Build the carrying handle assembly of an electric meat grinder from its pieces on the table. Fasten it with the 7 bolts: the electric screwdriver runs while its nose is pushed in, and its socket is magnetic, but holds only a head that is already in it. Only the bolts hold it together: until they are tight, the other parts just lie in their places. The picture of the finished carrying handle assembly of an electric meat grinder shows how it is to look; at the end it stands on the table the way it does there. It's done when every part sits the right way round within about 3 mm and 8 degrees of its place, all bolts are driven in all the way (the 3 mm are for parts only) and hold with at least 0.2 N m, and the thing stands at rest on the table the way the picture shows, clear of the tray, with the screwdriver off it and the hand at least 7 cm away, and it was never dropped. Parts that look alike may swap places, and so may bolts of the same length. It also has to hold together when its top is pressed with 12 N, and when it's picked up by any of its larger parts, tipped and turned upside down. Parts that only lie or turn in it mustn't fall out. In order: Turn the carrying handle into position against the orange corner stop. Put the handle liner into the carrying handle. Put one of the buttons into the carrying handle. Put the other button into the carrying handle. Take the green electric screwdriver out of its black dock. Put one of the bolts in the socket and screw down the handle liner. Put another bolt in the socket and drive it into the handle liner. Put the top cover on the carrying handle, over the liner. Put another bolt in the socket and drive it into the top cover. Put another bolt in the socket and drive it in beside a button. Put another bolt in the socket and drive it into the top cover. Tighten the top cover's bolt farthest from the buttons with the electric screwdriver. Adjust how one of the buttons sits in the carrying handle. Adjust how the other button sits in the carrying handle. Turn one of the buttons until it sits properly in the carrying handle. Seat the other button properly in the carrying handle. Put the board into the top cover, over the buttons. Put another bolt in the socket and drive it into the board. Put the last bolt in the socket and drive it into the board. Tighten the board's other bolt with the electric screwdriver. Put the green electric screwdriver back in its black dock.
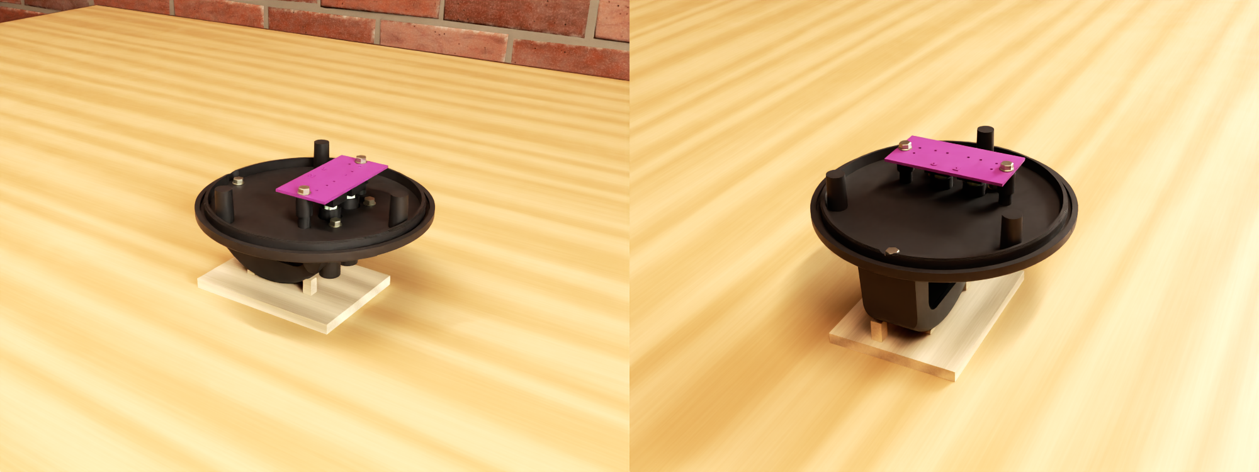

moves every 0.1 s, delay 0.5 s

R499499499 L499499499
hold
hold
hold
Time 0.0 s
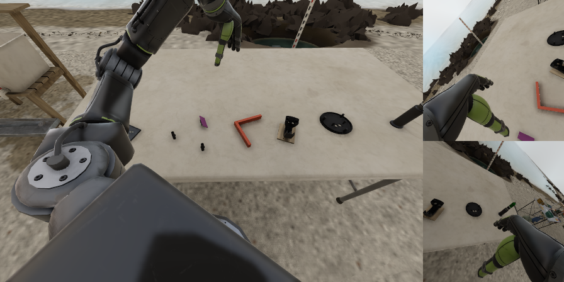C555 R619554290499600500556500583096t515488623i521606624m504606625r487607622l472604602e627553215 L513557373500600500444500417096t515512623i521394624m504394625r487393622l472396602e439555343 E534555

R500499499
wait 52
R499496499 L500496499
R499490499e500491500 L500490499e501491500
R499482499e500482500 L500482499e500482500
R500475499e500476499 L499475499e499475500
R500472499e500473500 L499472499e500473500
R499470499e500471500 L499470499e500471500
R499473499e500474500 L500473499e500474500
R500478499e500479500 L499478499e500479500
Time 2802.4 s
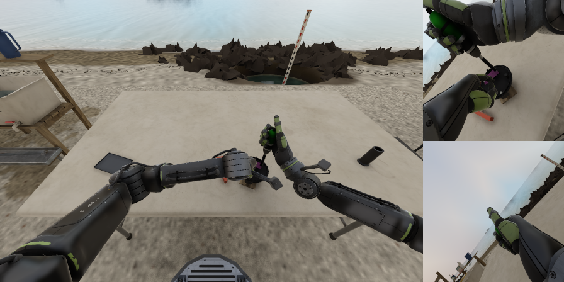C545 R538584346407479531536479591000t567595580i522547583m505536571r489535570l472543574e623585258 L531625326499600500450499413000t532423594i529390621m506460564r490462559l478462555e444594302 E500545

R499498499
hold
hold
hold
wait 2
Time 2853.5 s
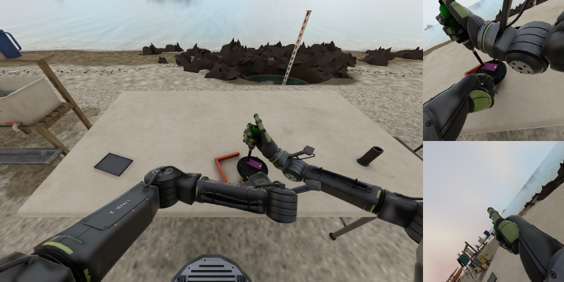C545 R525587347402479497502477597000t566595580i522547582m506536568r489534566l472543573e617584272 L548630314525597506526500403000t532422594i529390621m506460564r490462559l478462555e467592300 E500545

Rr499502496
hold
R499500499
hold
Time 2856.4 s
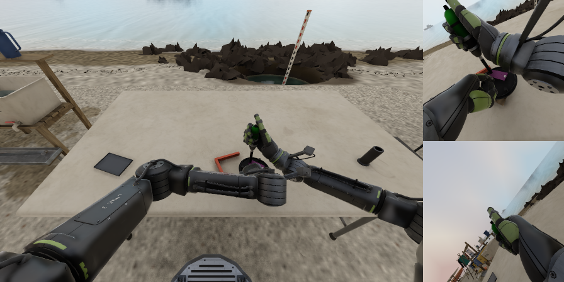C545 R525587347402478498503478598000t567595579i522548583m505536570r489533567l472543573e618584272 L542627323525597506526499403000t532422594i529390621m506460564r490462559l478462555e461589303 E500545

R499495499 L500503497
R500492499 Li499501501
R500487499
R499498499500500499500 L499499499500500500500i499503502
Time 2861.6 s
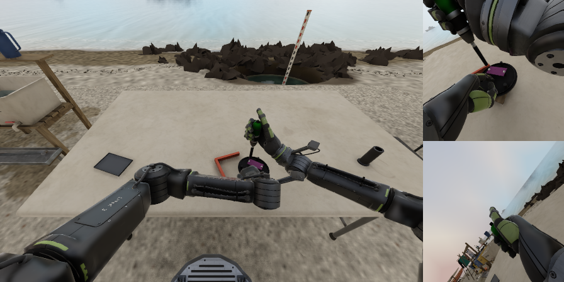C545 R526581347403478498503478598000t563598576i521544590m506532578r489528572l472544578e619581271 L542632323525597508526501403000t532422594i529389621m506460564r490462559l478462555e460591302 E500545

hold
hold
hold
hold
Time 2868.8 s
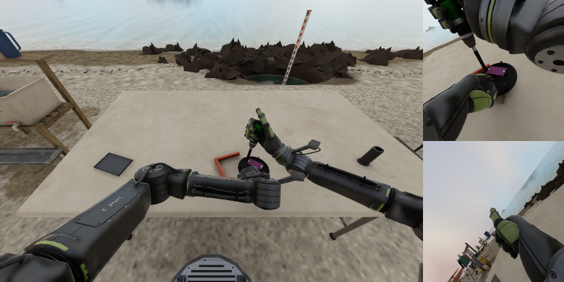C545 R526581347403478498503478598000t560597578i521543583m506531573r489527569l472544577e619581271 L542632323525597508526501403000t532422594i529390621m506460564r490462559l478462555e460592302 E500545

hold
hold
Li499501500
Li499500500
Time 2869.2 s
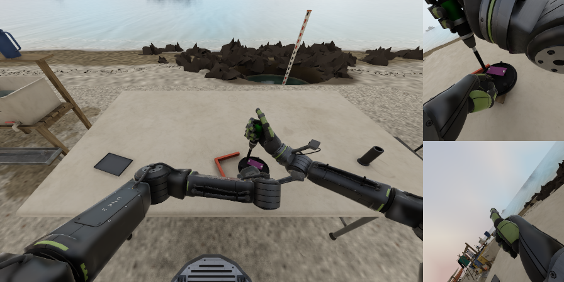C545 R526581347403478498503478598000t559598578i522545583m506533573r490528569l472545577e619581271 L542632323525597508526501403000t532422594i529390621m506460564r490462559l478462555e460592302 E500545

Li499501500
hold
hold
hold
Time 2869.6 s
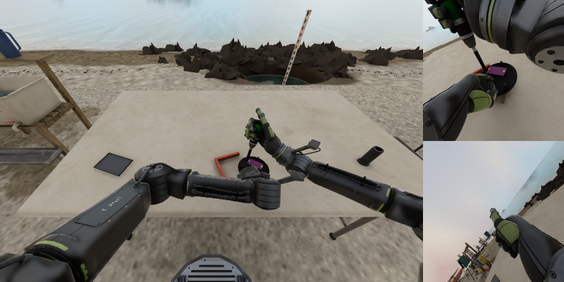C545 R526581347403478498503478598000t560597578i522544583m506532573r490528569l472545577e619581271 L542632323525597508526501403000t532422594i529390622m506460564r490462559l478462555e460592302 E500545

R499497499r499505492 L499499499
R500494499t496502499i500499495 L499498499
R508491500500504499500 L499494499
R520490502500510499500 L499488499
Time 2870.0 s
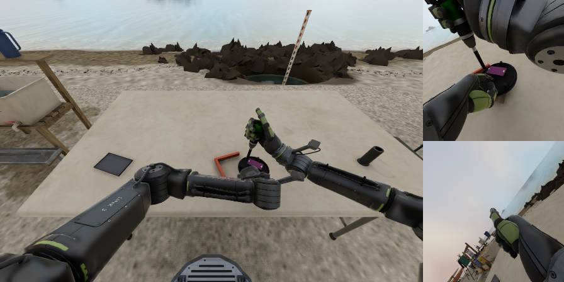C545 R526581347403478498503478598000t560597578i522544583m506532573r490528569l472544577e619581271 L542632323525597508526501403000t532422594i529390621m506460564r490462559l478462555e460592302 E500545

R531491505500515499500 L497484498
R538491507501519500500 L495482498i501499500e498490506
R542492508501522500500t501500501i500499498 L488482499e491483511
R542493509500522499500t504499501e509494479 L478484499
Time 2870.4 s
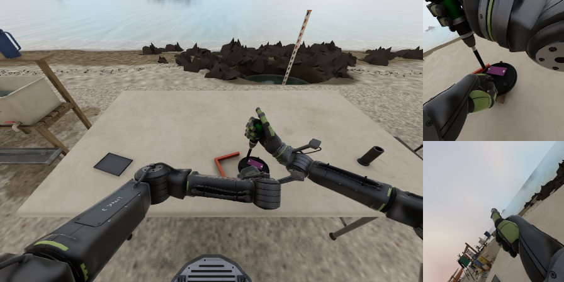C545 R527579348403478500505479598000t556599578i522545582m505534572r489530568l472544576e620581270 L542631323525597507526501403000t532422594i528391621m506460564r490462559l478462555e460591302 E500545

R542492509500522499500t506497502 L477489499
R543491508501522500500t507497502 L486494500
R545492508501523500500t506497501
R546492508500523500500 L499499499
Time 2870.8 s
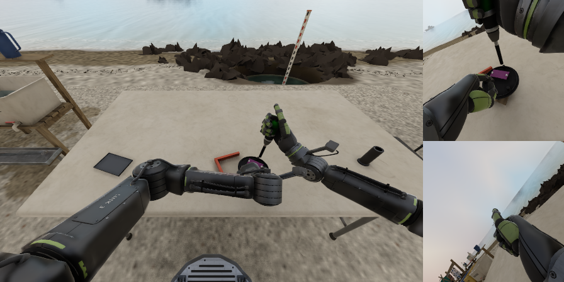C545 R544576352406478526531478593000t555600578i522544579m505534568r489530564l472543573e625580259 L539624322525597507526501403000t532422594i529390622m506460564r490462559l478462555e458587305 E500545

R543493508500522500500
R541494509500522500500
R534494509500519499500
R523495506500514499500
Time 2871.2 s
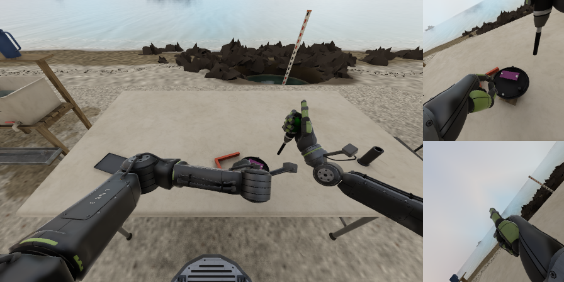C545 R564574357419478555559478578000t564596580i522544578m505534568r489530564l472543573e628577252 L534622323525597507526501403000t532422594i529390622m506460564r490462559l478462555e453586306 E500545

R512496503500508500500e500498503
hold
R500497499500501500500
hold
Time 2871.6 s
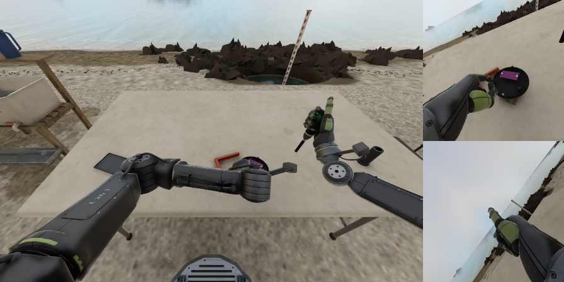C545 R582572362439479577579478556000t565596580i522543578m505534568r489530564l472543573e629574251 L533622323525597507526501403000t532422594i529390622m506460564r490462559l478462555e452586306 E500545

hold
hold
hold
hold
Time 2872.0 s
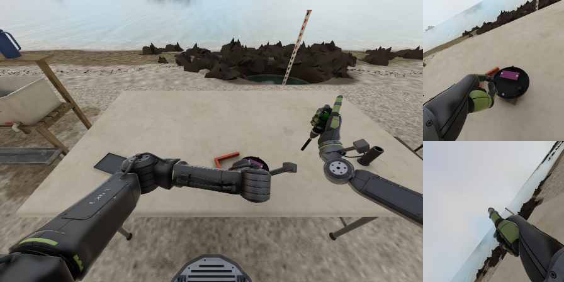C545 R586571363445479581583478550000t565596580i522543578m505534568r489530564l472543573e629574251 L533622323525597507526501403000t532422594i529390622m506460564r490462559l478462555e453586306 E500545

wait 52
Rm500501498
hold
hold
hold
hold
hold
hold
hold
hold
hold
hold
hold
hold
hold
hold
hold
hold
hold
hold
hold
hold
hold
hold
hold
hold
hold
hold
hold
hold
hold
hold
hold
hold
hold
hold
hold
hold
hold
hold
hold
hold
hold
hold
hold
hold
hold
hold
hold
hold
hold
L499498499e501495502
L499492499e501487506
L498484500e501478509
L493476501500501500500e496469512
R499498499 L486472503500501501500e489469511
L473477505500503501500
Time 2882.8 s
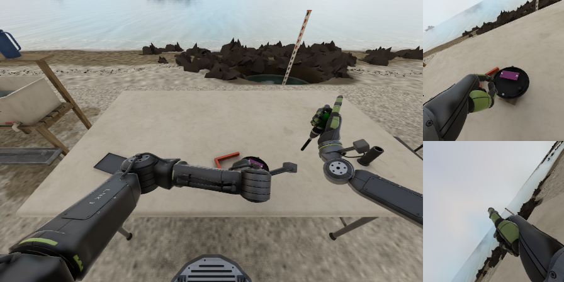C545 R586571363445478581583478550000t565596580i522543578m505534568r489530564l472543573e629574251 L533622322525597507526501403000t532422594i529390622m506460564r490462559l478462555e453585307 E500545

L461485507499504502500
L453493508499505503500e452492500
L451495510499505502500
L450496509499505502500
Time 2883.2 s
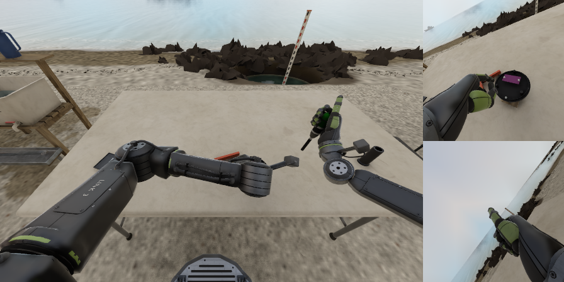C545 R586571363445478581583478550000t565596580i522543578m505534568r489530564l472543573e629574251 L531613323524597507525501403000t532422594i529390622m506460564r490462559l478462555e450574311 E500545

L450494509500505503500e447490488
L450494508500505503500
L451495508499505503500
L451497508499505503500
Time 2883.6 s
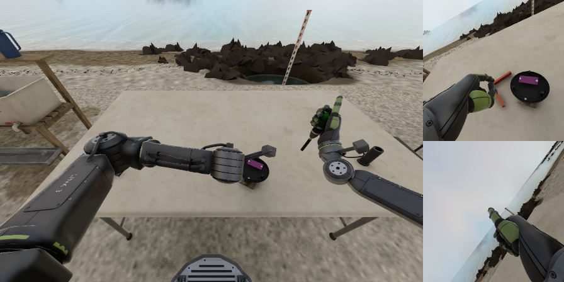C545 R585571363445478581583478550000t565596580i522543578m505534568r489530564l472543573e629574251 L512609327522597505519500402000t532422594i529390622m506460564r490462559l478462555e430570311 E500545

L452498509500505503500
L452498508500505502500
L452497508500506502500
L452495509500506503500
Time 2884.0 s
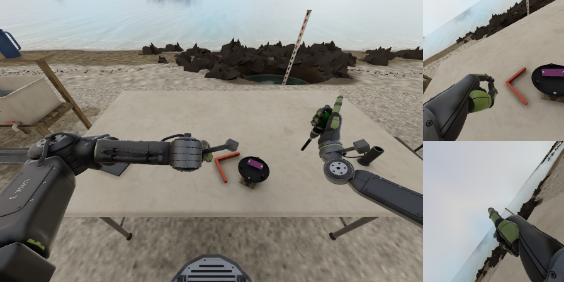C545 R586571363445478581583478550000t565596580i522543578m505534568r489530564l472543573e629574251 L491607331518598502511500401000t532422594i529390622m506460564r490462559l478462555e408566303 E500545

L452494511500505503500
L452494510500505502500
L451496509500505502500
L450496508500505503500
